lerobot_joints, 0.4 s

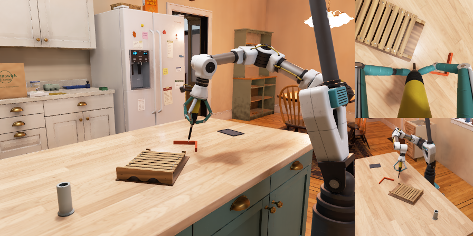R joints 133 2 -107 79 -69 73 -40, 588 185 147, 22 9 -97, 39 -92 0, 20, tips 0 -15 166, 15 9 166, -14 9 166. Torso joints 171. Base. Camera -245 1115 446, 69 -69 -20, -71 -70 -1
{"j1.pos": 133.4, "j2.pos": 1.9, "j3.pos": -106.9, "j4.pos": 78.6, "j5.pos": -68.7, "j6.pos": 73.2, "j7.pos": -40.5, "grip.pos": 11, "thumb_x.pos": 0.0, "thumb_y.pos": -15.1, "thumb_z.pos": 165.8, "index_x.pos": 14.7, "index_y.pos": 9.4, "index_z.pos": 166.0, "middle_x.pos": -13.5, "middle_y.pos": 9.2, "middle_z.pos": 165.9, "t1.pos": 171.5, "forward.pos": 0.0, "left.pos": 0.0, "turn_left.pos": 0.0}

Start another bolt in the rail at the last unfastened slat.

{"j1.pos": 125.7, "j2.pos": -11.9, "j3.pos": -105.4, "j4.pos": 53.8, "j5.pos": -61.0, "j6.pos": 85.8, "j7.pos": -62.2, "grip.pos": 3, "thumb_x.pos": 0.0, "thumb_y.pos": -1.1, "thumb_z.pos": 156.8, "index_x.pos": -15.2, "index_y.pos": -3.6, "index_z.pos": 143.1, "middle_x.pos": 13.5, "middle_y.pos": -1.7, "middle_z.pos": 144.9, "t1.pos": 172.0, "forward.pos": 0.0, "left.pos": 0.0, "turn_left.pos": 0.0}
